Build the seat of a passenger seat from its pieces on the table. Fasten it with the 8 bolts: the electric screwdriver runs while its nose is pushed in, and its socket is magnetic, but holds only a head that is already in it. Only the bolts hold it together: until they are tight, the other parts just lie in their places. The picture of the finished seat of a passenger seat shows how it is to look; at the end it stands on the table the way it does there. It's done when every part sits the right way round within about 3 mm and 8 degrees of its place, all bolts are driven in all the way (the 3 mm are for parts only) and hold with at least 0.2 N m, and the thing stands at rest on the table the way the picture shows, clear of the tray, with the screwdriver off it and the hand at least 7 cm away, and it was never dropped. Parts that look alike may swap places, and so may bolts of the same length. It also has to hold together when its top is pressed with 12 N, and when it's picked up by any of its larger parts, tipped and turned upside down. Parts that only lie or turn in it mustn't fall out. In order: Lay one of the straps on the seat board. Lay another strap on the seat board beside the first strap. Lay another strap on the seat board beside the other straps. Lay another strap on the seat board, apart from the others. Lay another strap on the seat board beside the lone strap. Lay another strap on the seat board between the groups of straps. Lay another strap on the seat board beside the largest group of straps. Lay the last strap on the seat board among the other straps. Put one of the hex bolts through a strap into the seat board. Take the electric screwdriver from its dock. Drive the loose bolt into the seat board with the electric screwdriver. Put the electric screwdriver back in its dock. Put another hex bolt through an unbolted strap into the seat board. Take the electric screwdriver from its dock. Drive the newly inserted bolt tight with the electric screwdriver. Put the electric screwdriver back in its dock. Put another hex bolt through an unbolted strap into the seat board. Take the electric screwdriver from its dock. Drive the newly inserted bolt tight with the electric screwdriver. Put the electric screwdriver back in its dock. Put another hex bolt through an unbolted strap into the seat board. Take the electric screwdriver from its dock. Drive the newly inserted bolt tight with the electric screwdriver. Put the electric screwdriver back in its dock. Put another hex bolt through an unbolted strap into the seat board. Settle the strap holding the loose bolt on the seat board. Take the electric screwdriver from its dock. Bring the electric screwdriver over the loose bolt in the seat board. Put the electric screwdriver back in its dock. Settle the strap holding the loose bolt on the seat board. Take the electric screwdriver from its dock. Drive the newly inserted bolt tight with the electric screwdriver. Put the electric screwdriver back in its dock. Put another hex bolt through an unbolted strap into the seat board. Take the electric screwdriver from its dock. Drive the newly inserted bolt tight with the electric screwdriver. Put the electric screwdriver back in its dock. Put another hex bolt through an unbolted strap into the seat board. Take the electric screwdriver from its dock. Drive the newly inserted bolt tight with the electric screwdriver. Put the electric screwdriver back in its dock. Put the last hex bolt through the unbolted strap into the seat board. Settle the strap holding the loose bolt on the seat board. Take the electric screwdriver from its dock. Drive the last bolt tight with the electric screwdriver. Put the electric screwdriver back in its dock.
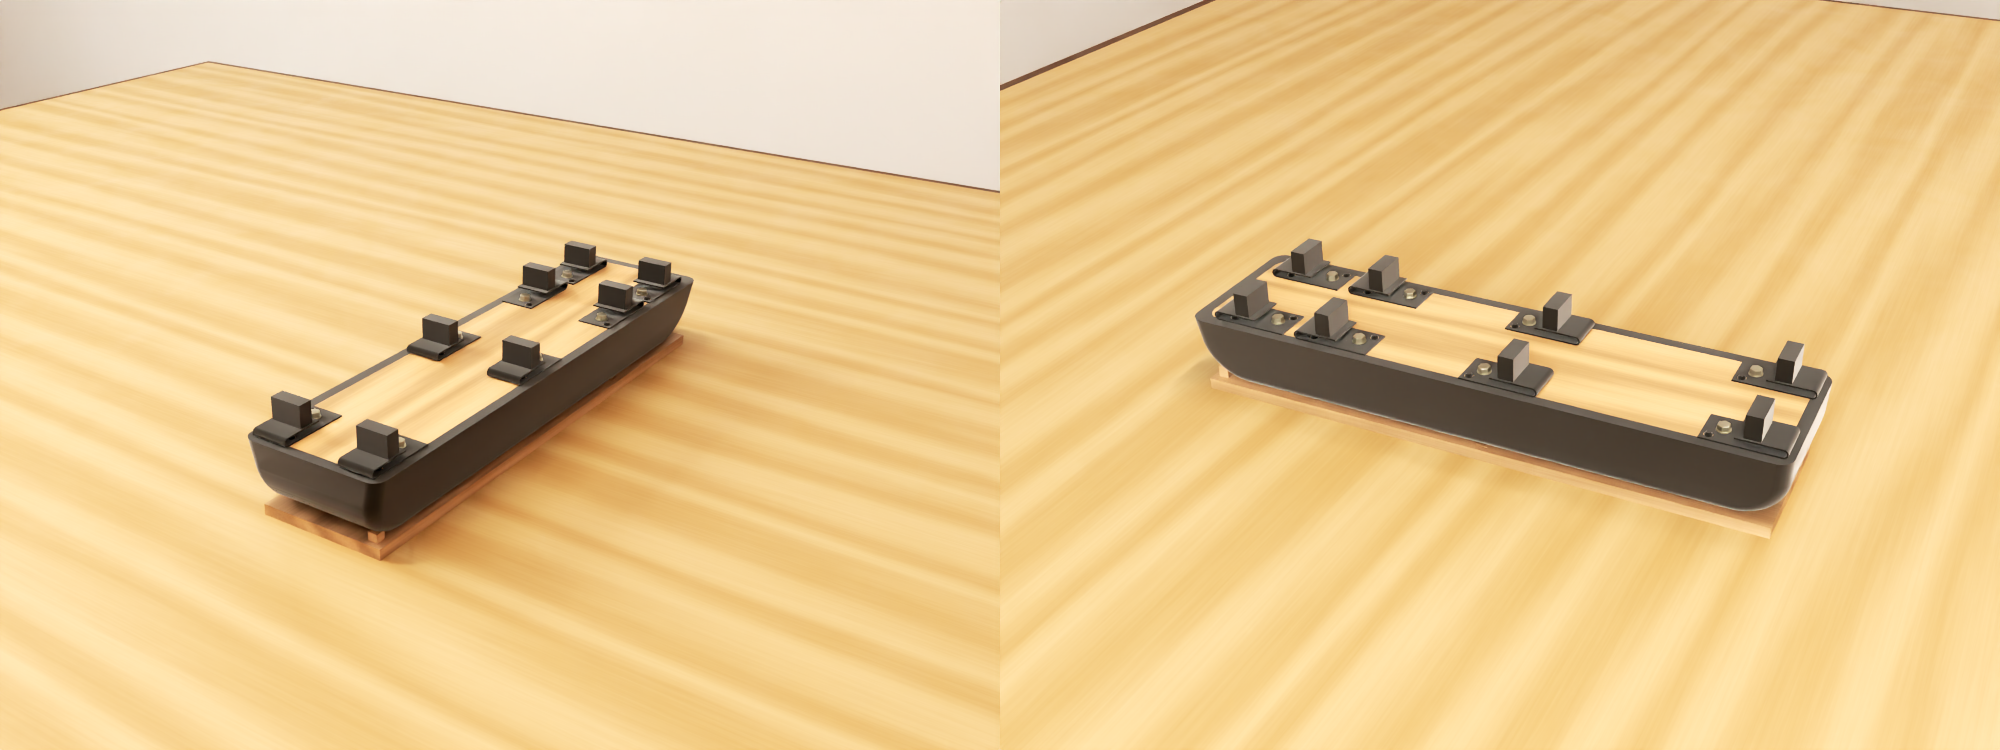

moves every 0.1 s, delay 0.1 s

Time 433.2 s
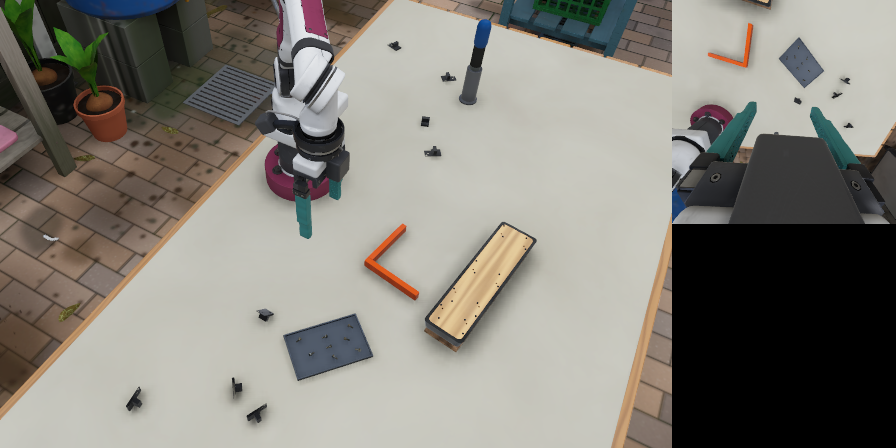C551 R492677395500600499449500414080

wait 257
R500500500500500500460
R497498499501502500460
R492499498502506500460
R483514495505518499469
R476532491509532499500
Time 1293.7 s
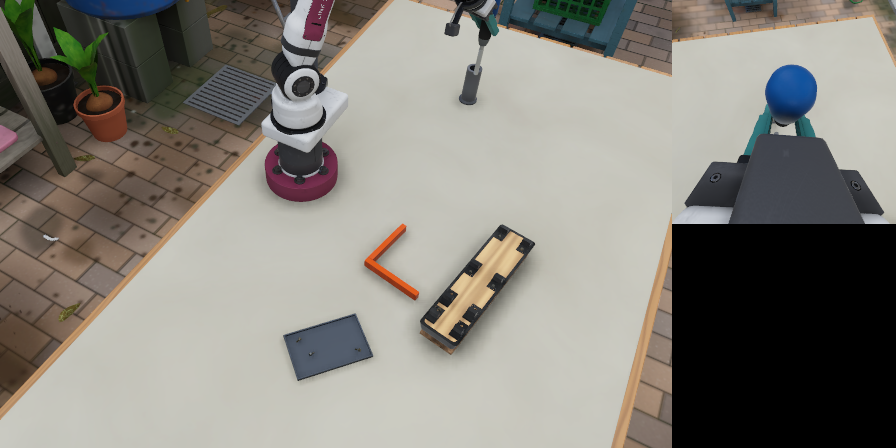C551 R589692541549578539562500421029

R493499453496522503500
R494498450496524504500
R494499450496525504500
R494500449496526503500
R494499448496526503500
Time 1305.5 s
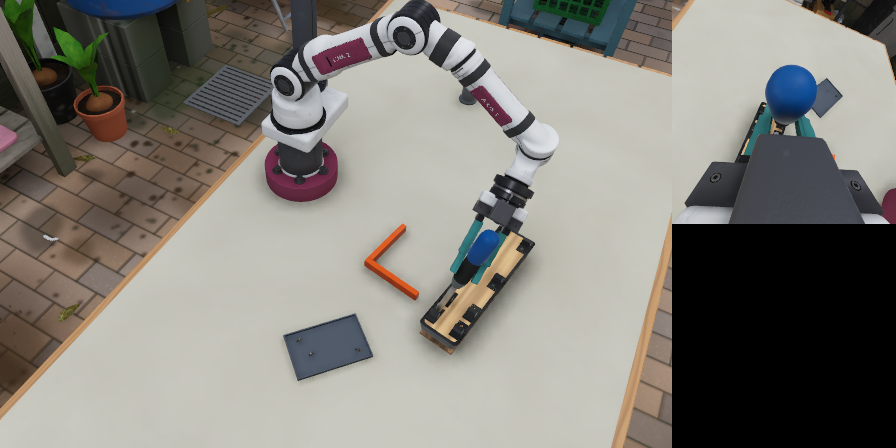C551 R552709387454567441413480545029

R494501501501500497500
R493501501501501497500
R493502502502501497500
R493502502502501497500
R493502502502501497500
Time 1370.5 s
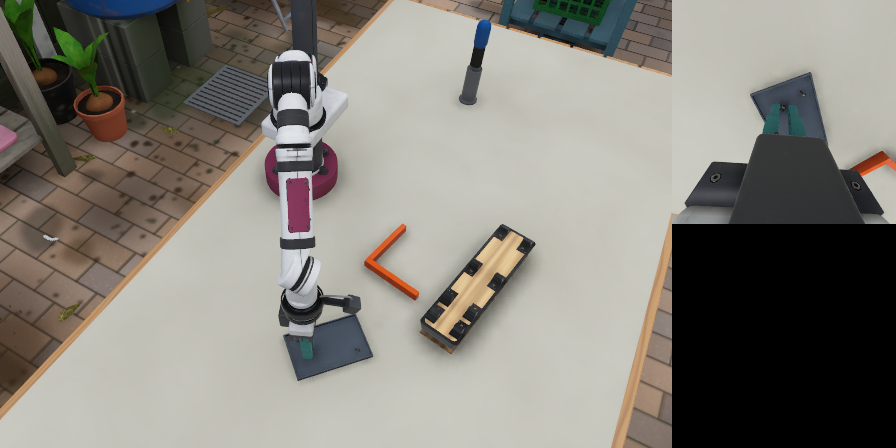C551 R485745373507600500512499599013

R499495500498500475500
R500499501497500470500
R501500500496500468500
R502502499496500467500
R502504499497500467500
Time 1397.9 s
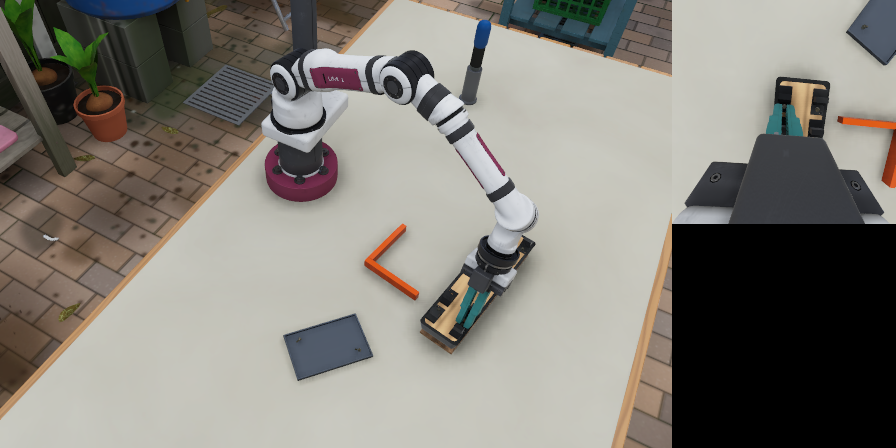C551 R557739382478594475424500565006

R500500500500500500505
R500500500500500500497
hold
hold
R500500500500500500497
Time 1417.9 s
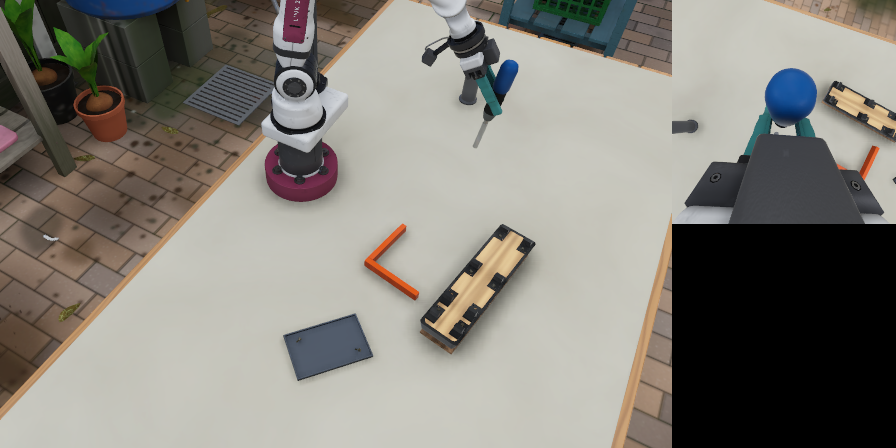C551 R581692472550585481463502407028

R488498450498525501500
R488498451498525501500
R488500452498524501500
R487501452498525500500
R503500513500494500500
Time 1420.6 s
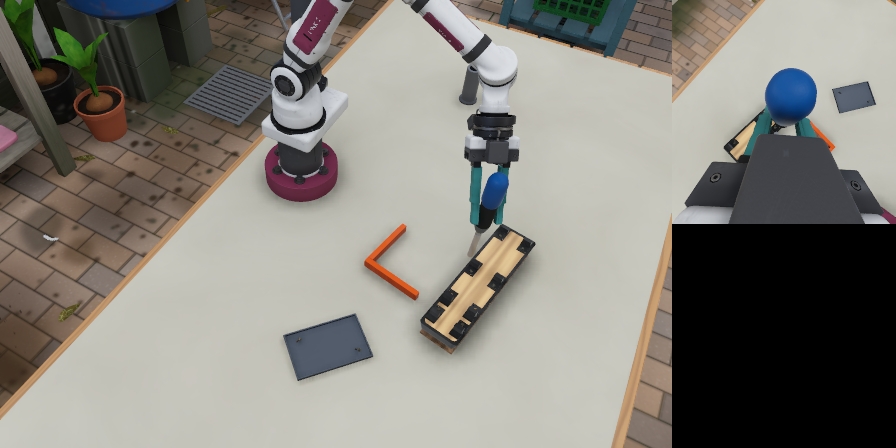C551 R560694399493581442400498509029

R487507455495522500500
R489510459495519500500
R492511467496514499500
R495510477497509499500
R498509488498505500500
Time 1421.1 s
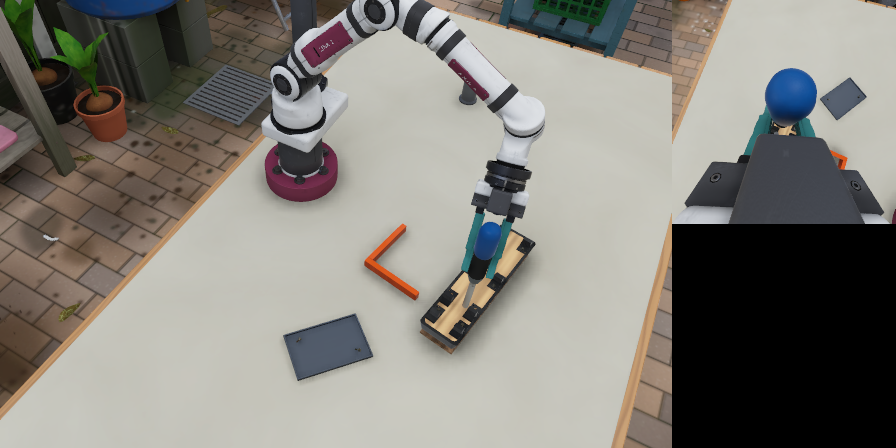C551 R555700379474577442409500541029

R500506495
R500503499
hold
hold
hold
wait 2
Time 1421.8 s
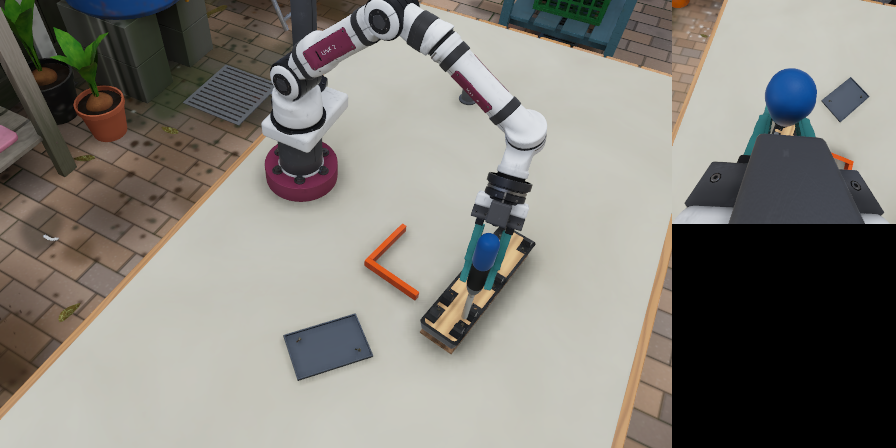C551 R555701378473577442409500541029

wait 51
R500500500
R501502500
R501505500
R500505501
R500505501
R501504500
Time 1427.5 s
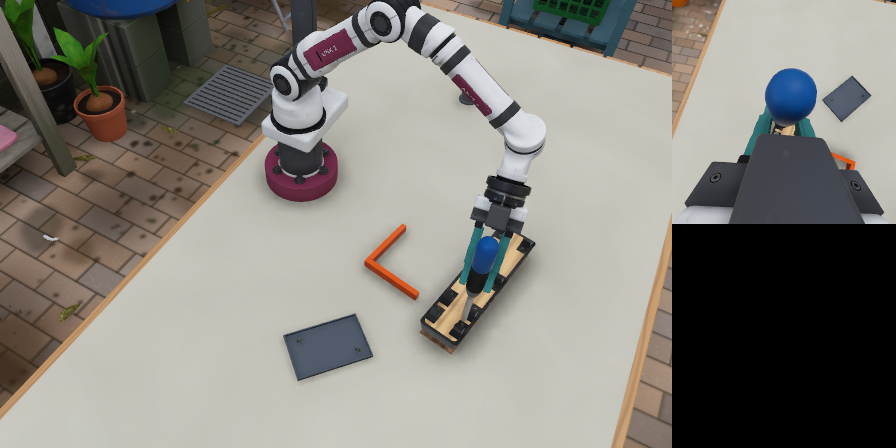C551 R555704378473577442409500541029

R501504500
R501504500
R501504500
R501504500
R501503501
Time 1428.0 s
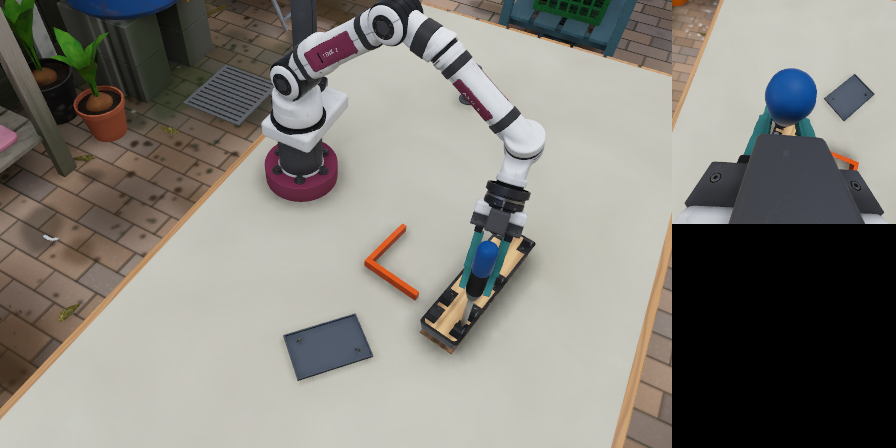C551 R555707378473577442409500542029

R500502501
R500501500
R500501499
R500501500
hold
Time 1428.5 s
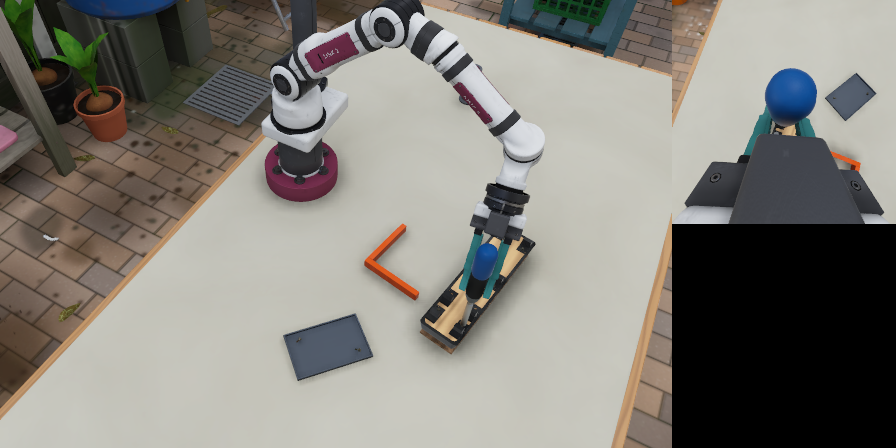C551 R555708378473577442409500541029

R500500500
R499501500
hold
R500500500
R500501500
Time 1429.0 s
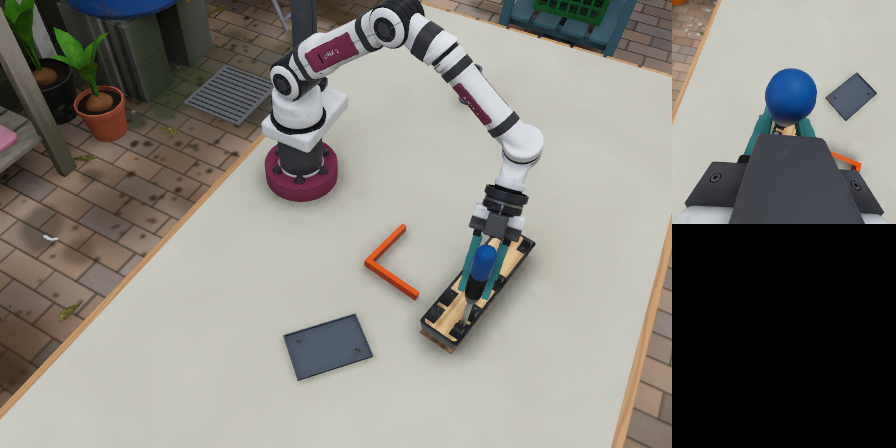C551 R555709378473577442409500541029

hold
R500502501
hold
R500503500
hold
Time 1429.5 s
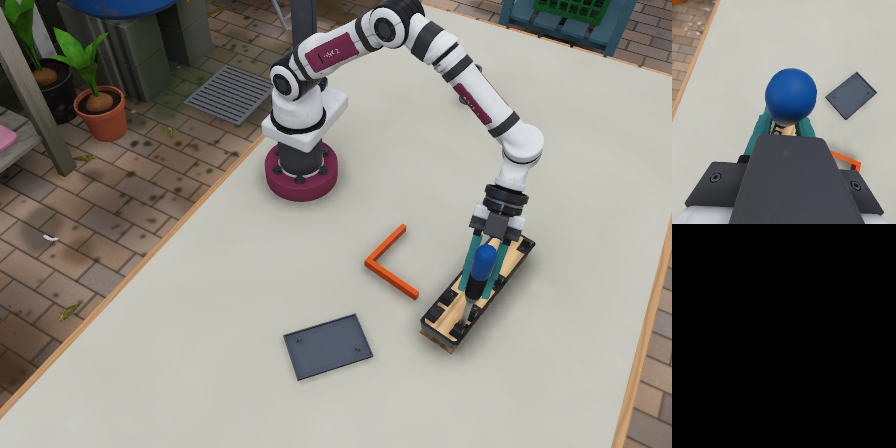C551 R555709378473577442409500541029

R501503500
hold
R500503500
R500503499
R500503499
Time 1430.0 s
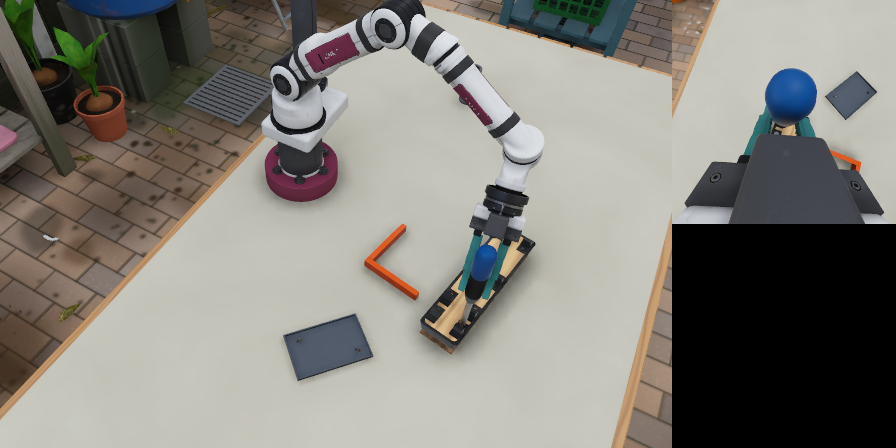C551 R555709379473577442409499541029

hold
R499503499
hold
R499504499
hold
R500504499
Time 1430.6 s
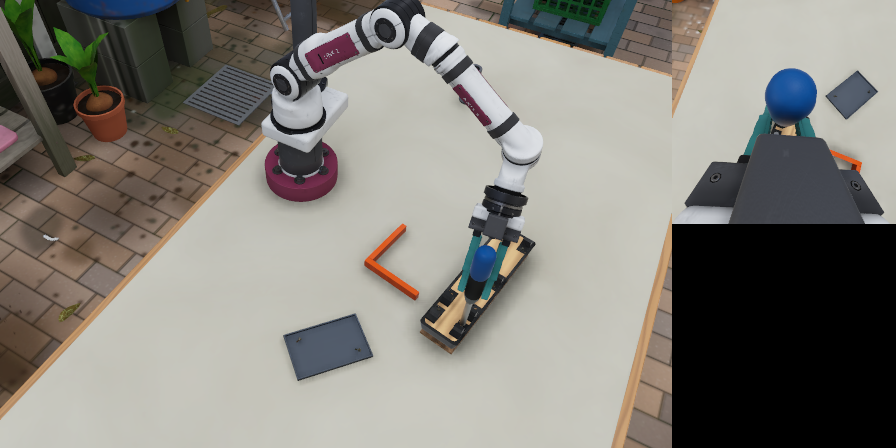C551 R555710379474577442409500541029

hold
hold
hold
R499504498
hold
R499504499
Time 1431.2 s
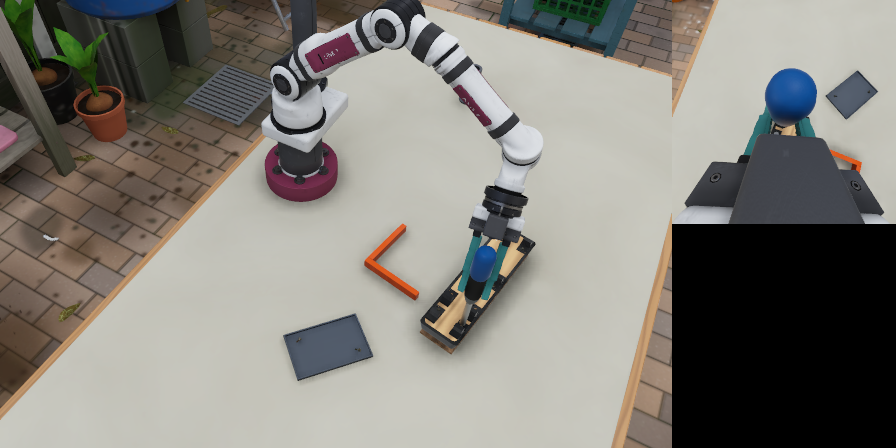C551 R555710379474577443409500541029

hold
hold
hold
R500505499
hold
hold
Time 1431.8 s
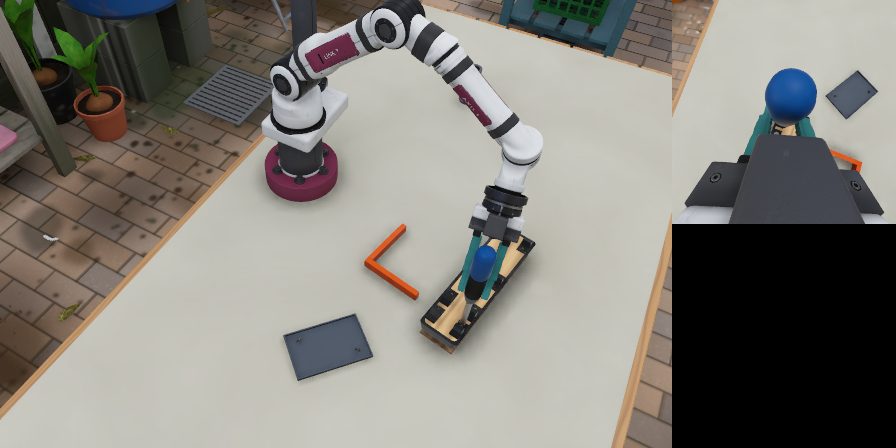C551 R555710379473577442409500541029

R499505498
hold
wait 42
R499503499
R499502499
R499501499
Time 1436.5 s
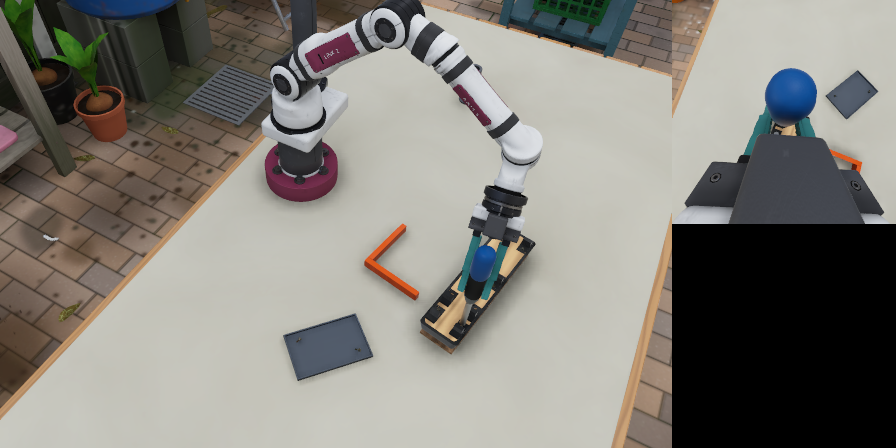C551 R555710379474577442409500541029

R499500499
R499500499
R500500499
hold
R500501499
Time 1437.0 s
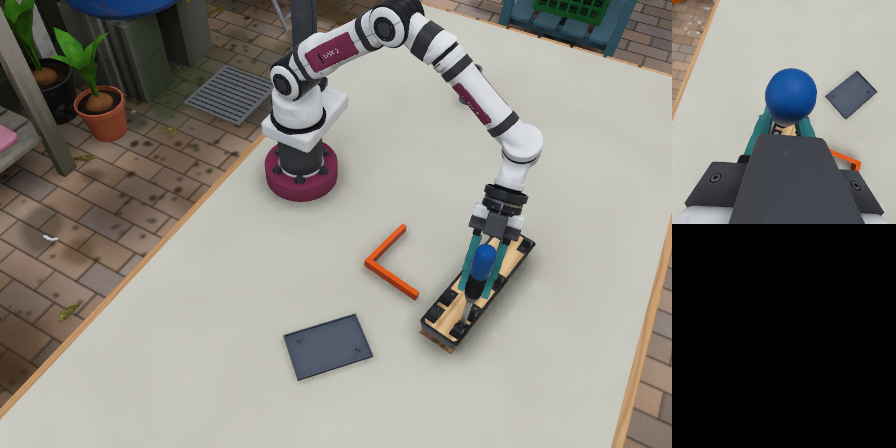C551 R555709379474577442409500542029

R500500499
hold
R499500499
hold
R500499499
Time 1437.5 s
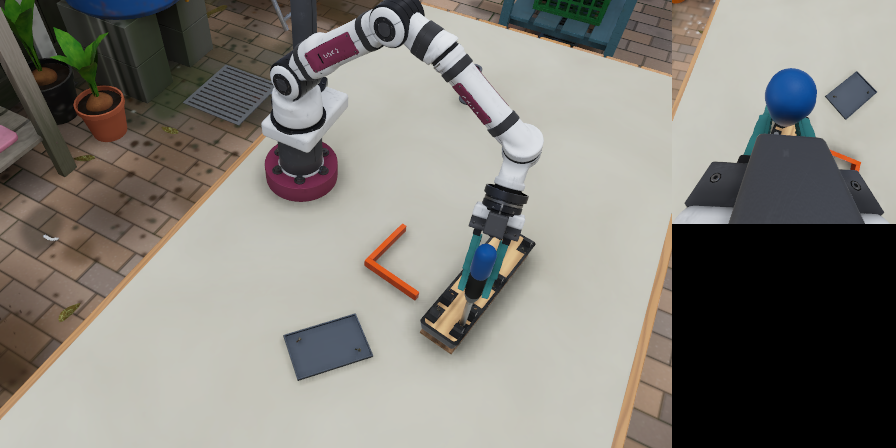C551 R555709379474577442409500541029

hold
R501499499
R501498500
R500496500
R500496500
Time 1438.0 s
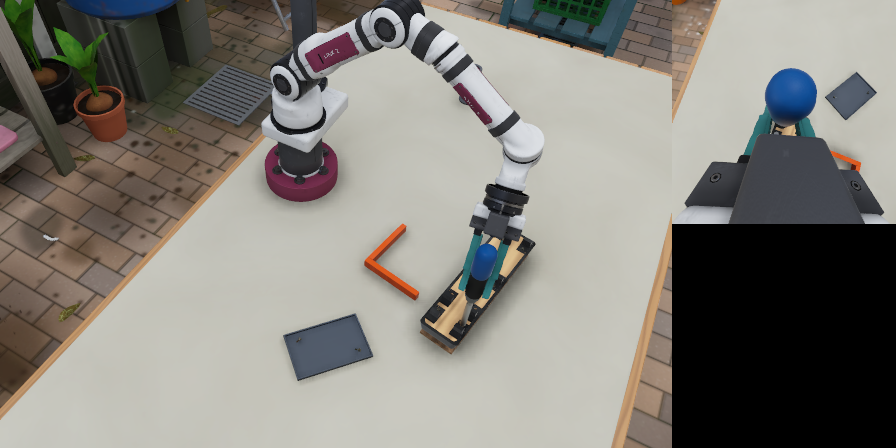C551 R555708378474577442409500541029

hold
hold
hold
hold
hold
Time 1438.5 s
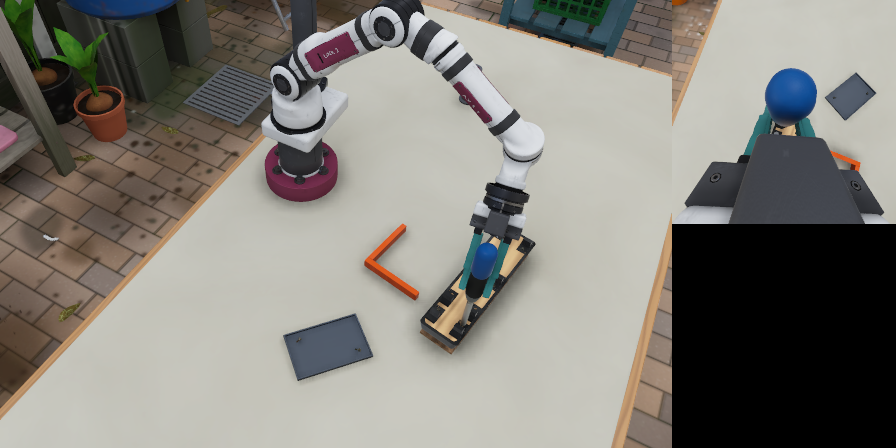C551 R555708378473577442409500541029

hold
hold
hold
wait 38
R500497500
R500493500
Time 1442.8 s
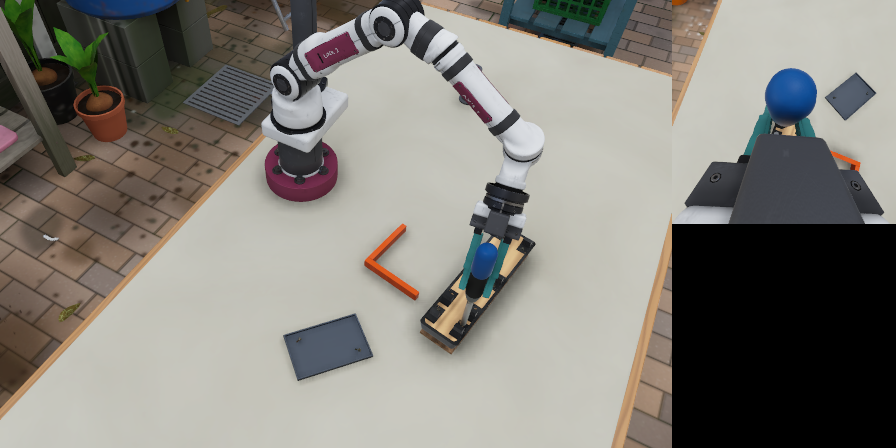C551 R555707378473577442409500541029

R501488504498501500500
R503486515495501501500
R503487523491500501500
R502490521488500501500
R501494515488500502500
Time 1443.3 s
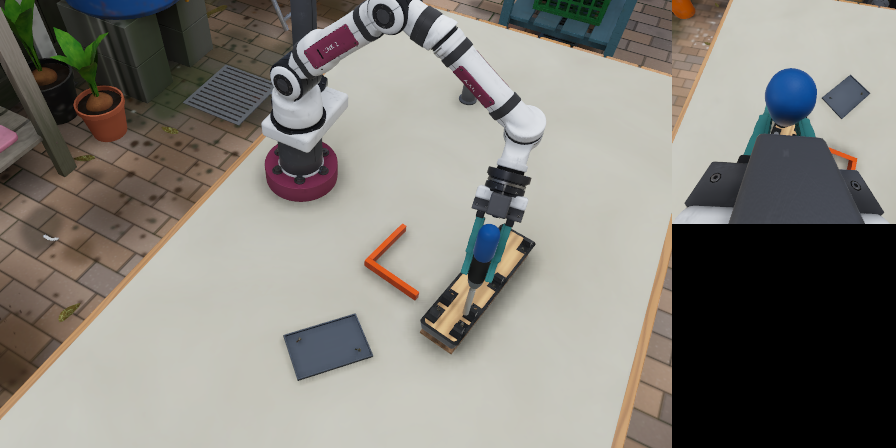C551 R556701386473568432409505541029

R501498508490500501500
R501500503493500500500
R500500501
hold
hold
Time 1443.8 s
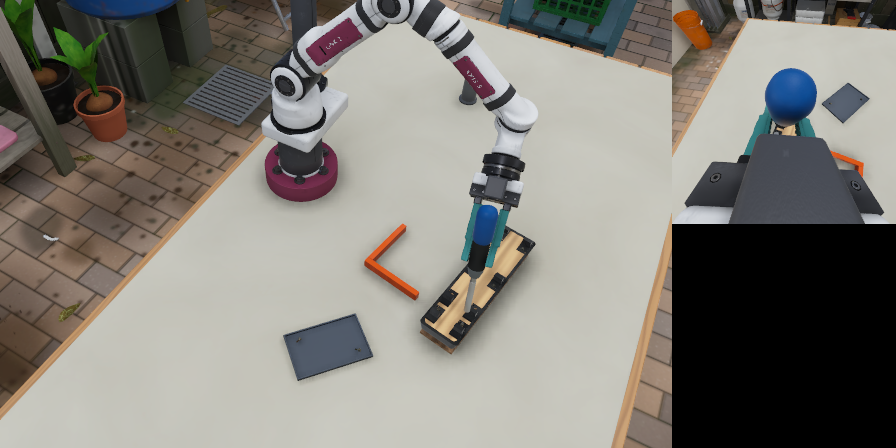C551 R557701388472560425409508541029

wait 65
R500498500
R499496499
R499494496501500500500
R499493486505500500500
R498494479509500499500
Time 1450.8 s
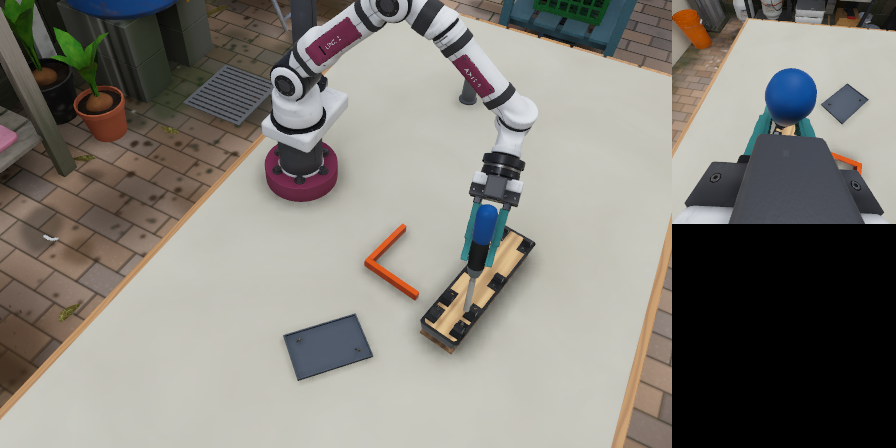C551 R556699385472563428409506541029

R498500480512500499500
R498504485512500499500
R499505492509500499500
R500503497506499499500
R500501500503500499500
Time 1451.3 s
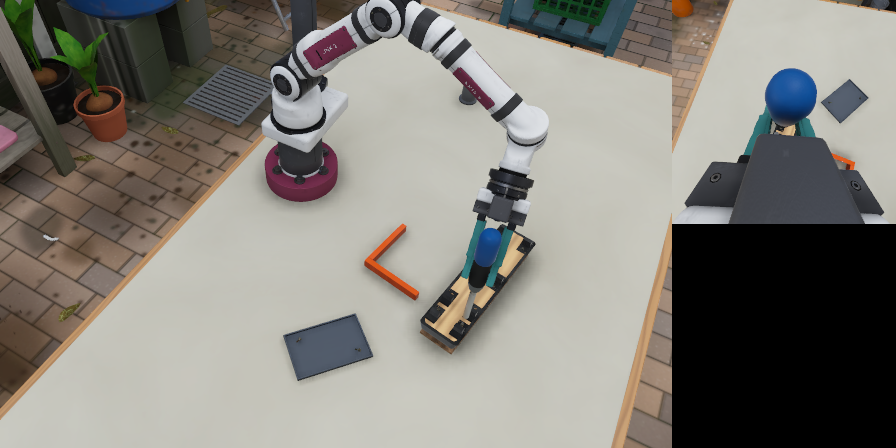C551 R555700378473576441409500542029

R500500500
R500499500500500500500
hold
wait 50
R500500500
R500503501
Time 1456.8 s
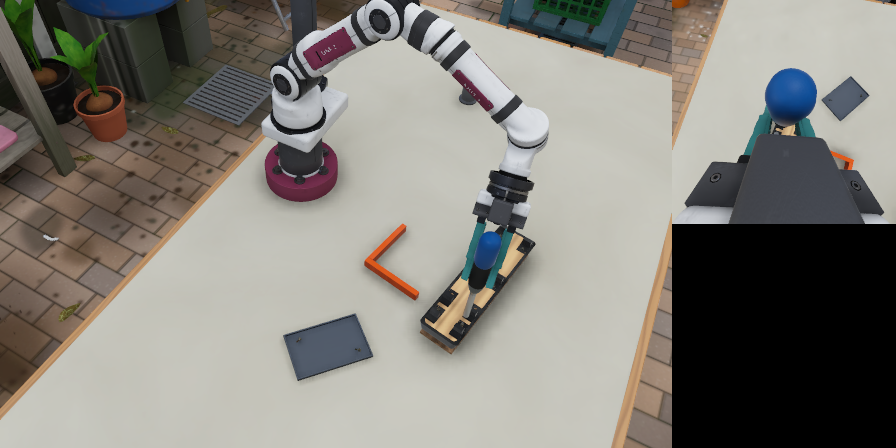C551 R555701378474577442409500542029

R500505501
R500505500
R500504500
R500504500
R500505500
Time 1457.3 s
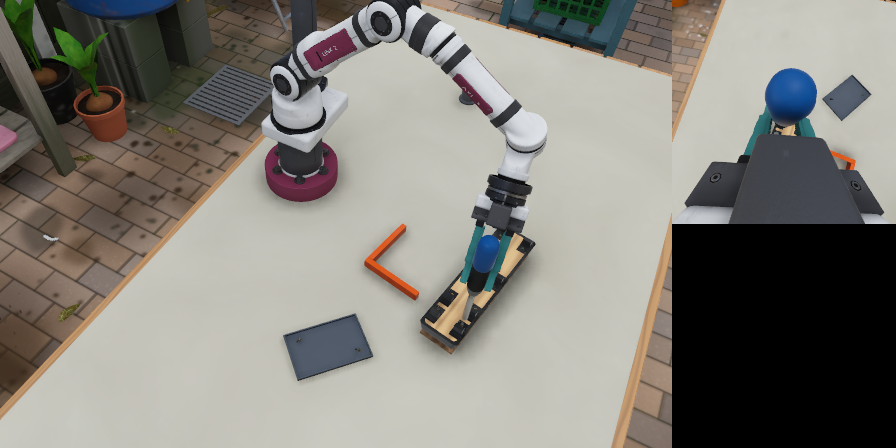C551 R555704378473577442409500542029

R500505500
R500504500
R500504499
R500504499
R500503500
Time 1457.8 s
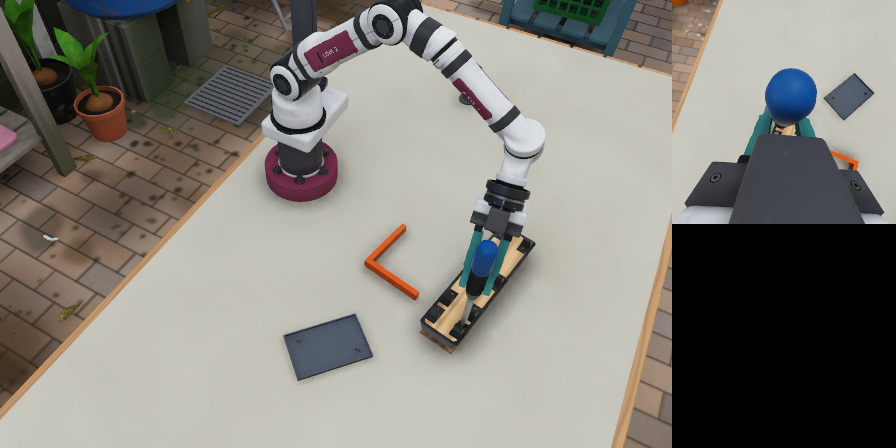C551 R555707378473577442409500542029

hold
R500501501
hold
R500501500
R500501500
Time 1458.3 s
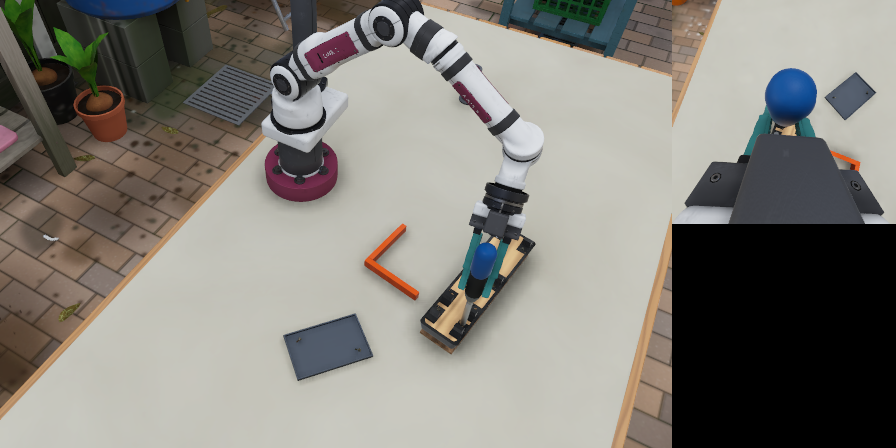C551 R555708378473577442409500542029

R500501500
hold
R500500501
R500501501
R500501500
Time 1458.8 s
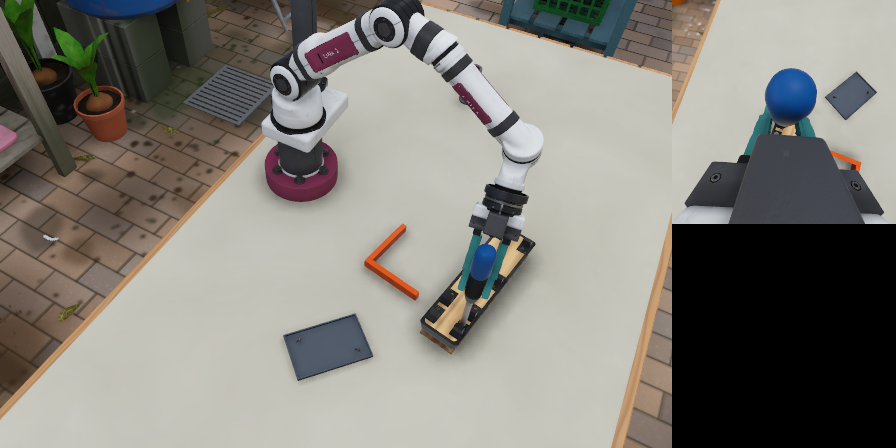C551 R555709378473577442409500542029

hold
R500500500
R500501500
R500502500
hold
R500503500
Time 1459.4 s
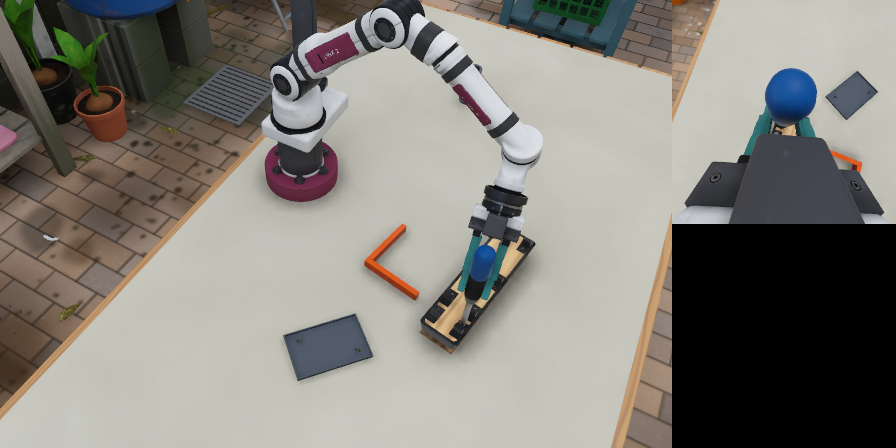C551 R555709378474577442409500542029

hold
hold
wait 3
R500503499
hold
R500503500
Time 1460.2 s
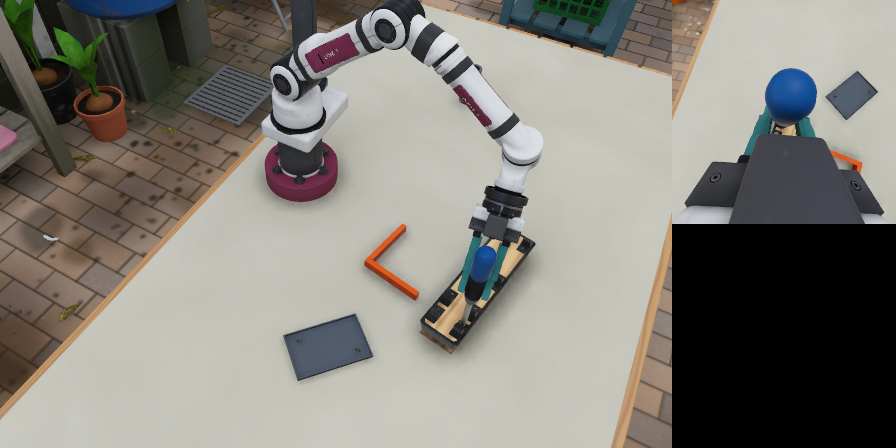C551 R555710378473577442409500542029

R500504500500500500500
hold
R499504500
hold
hold
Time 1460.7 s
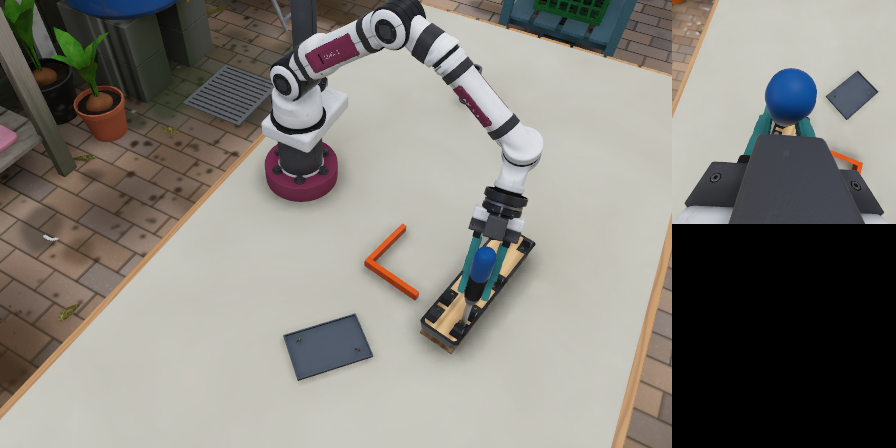C551 R555710378473577442409500542029

hold
R499504500
hold
hold
hold
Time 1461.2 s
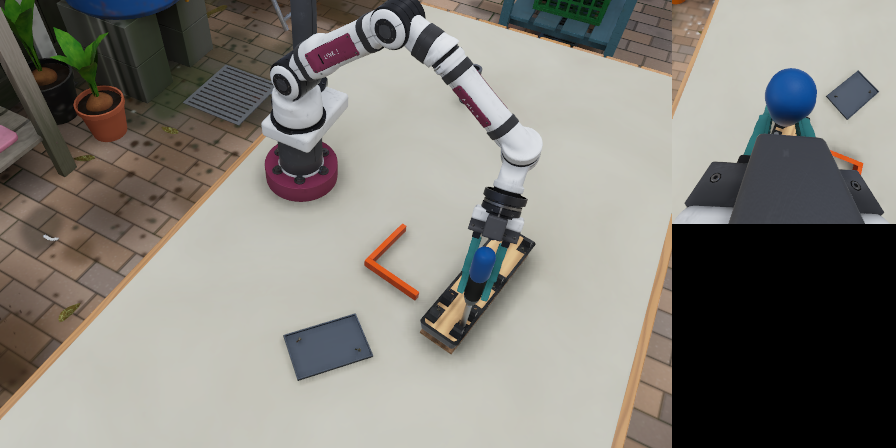C551 R555710378474577442409500542029

R500504500
hold
hold
R500504500
hold
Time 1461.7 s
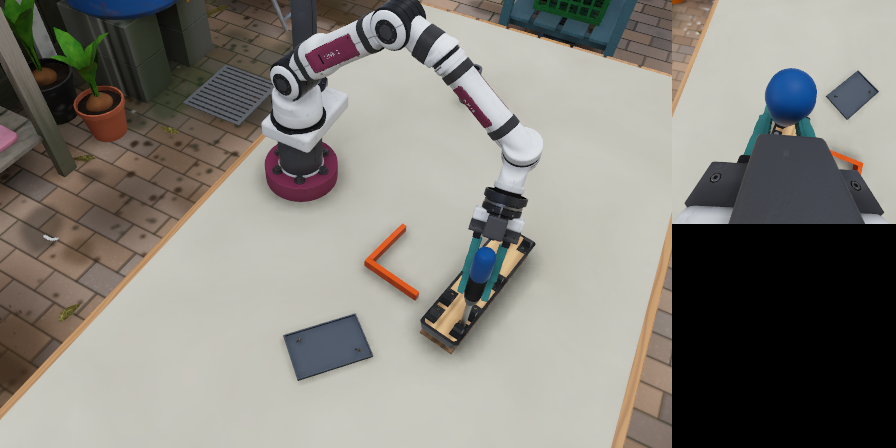C551 R555710378473577442409500542029

hold
hold
R499504500
hold
hold
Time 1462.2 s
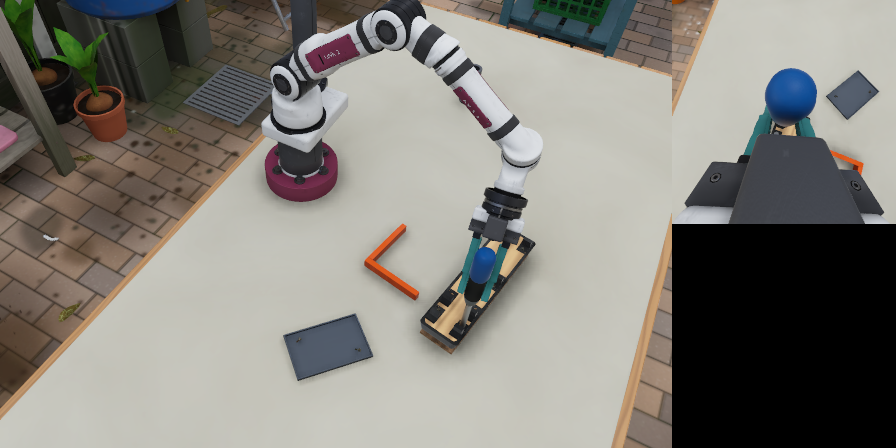C551 R555711378473577442409500542029

hold
hold
hold
hold
hold
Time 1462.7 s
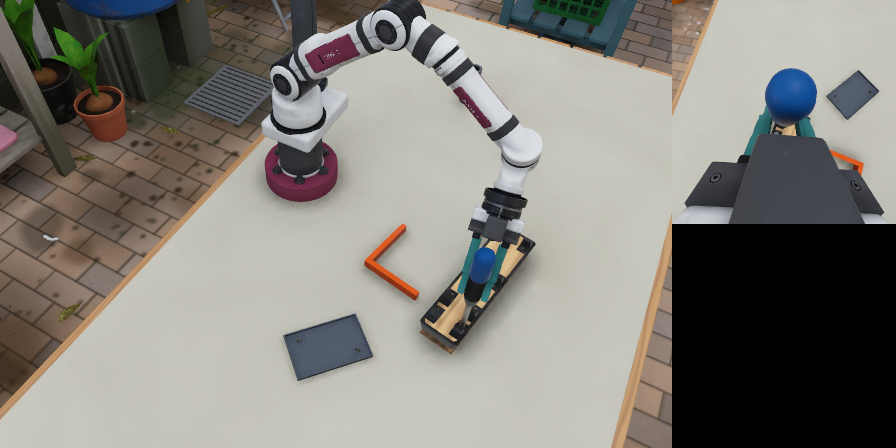C551 R555711378474577442409500541029

hold
hold
hold
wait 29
R500501500
R501498500
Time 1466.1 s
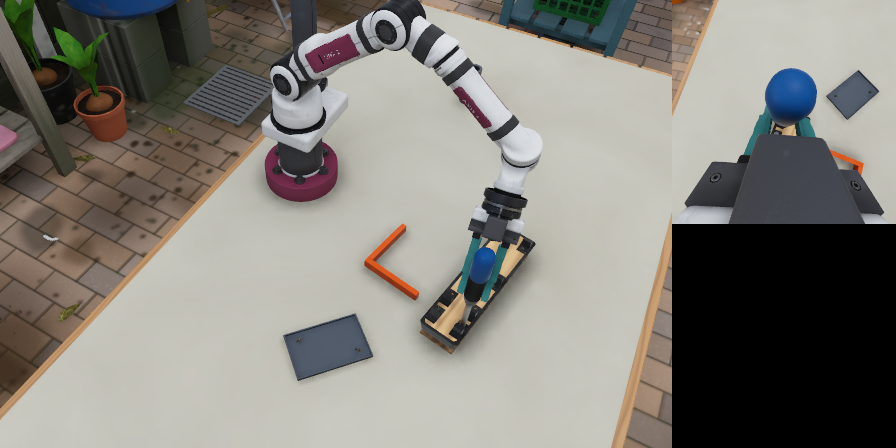C551 R555710378473577442409500542029

R501499501
R500500503
R500500506498500499500
R501500509497500499500
R501500511496500500500
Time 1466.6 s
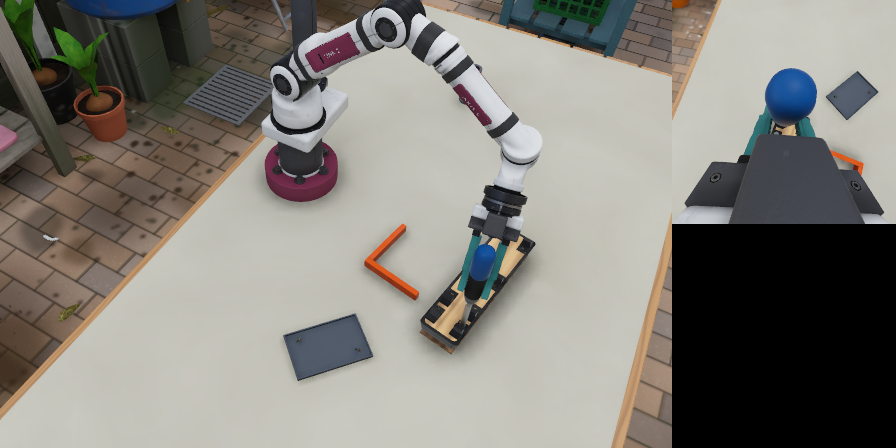C551 R555710380473574439409502542029

R501501513495500499500
R500502514494501499500
R499502515493501500500
R499503516493501500500
R498503517493501500500
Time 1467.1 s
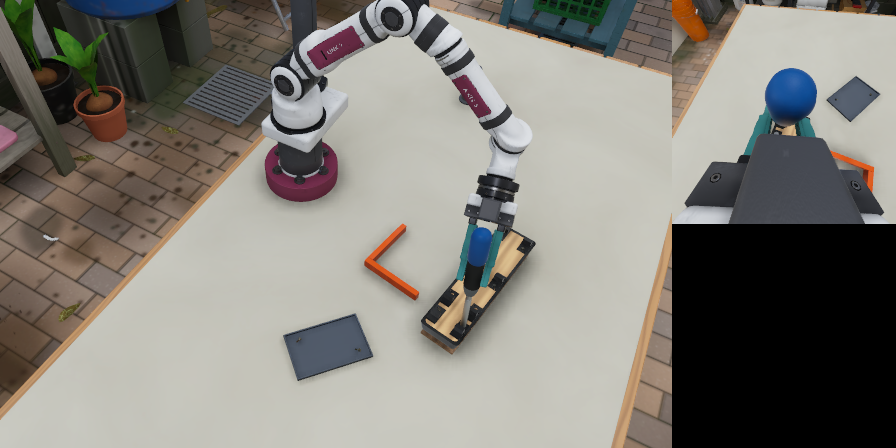C551 R556710386474559424409511540029

R498503516493501500500
R500503514492500500500
R500503512492500500500
R500503511493501500500
R500502508494500500500
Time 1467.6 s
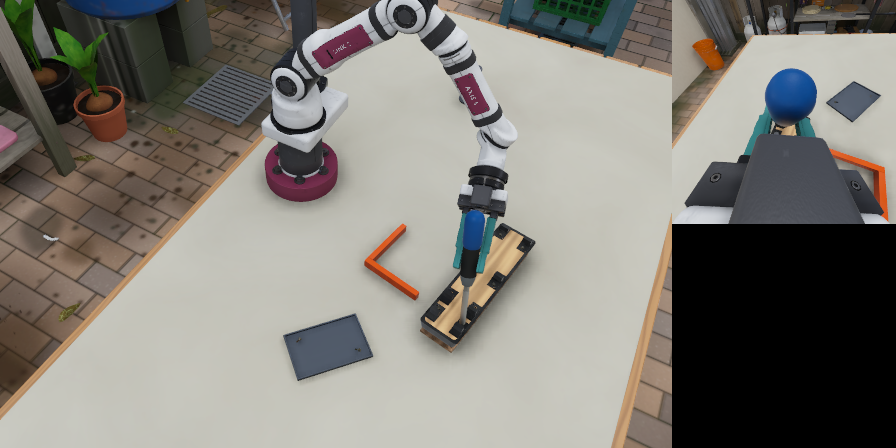C551 R556711393473545415409518538029

R500502506495500500500
R500500504497501500500
hold
R499497501
R499495502
